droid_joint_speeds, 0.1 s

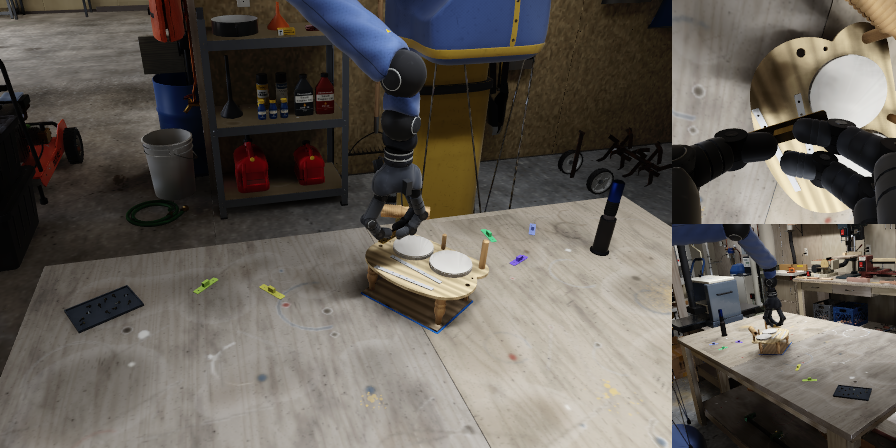R joints 95 58 -123 99 -62 -2 29, 700 -482 167, -1 0 -100, -20 98 0, 7, tips 0 -17 159, 15 16 160, -15 8 159. Torso joints 882. Base. Camera 1685 -843 793, -84 20 -50, 23 97 0

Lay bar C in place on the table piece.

[-0.14, -0.06, -0.06, -0.13, 0.16, -0.01, -0.10, 1.00, 0.000, 0.000, 0.000, 0.000, 0.000, 0.000, 0.000, 0.000, 0.000, -0.013, 0.000, 0.000, 0.00]
